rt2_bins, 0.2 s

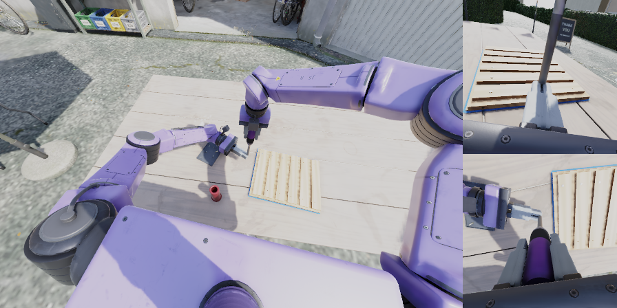R 483 23 999, 0 0 -100, 7 -100 0, 31. L 485 32 835, -35 -93 -12, -94 35 0, 2. Base. Camera 116 15 1468, 49 11 -86, 22 -97 0

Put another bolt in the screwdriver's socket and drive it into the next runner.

0 128 128 128 128 128 128 199 128 128 128 128 128 128 255 128 128 128
